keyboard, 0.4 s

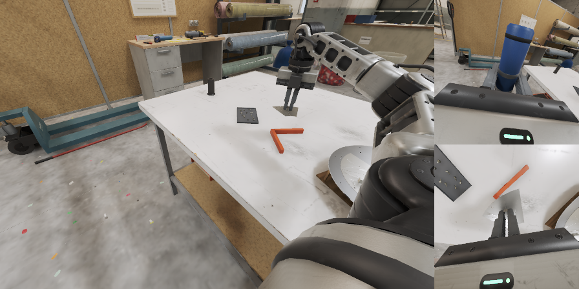R 248 263 552, -1 100 0, 90 0 -44, 7. L -464 131 134, -34 1 94, 94 -1 34, 34. Base. Head -40 38. Camera 398, 0 62 79, 100 0 0

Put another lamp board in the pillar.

R> d57 r4 s3 q2 x7 L> x34
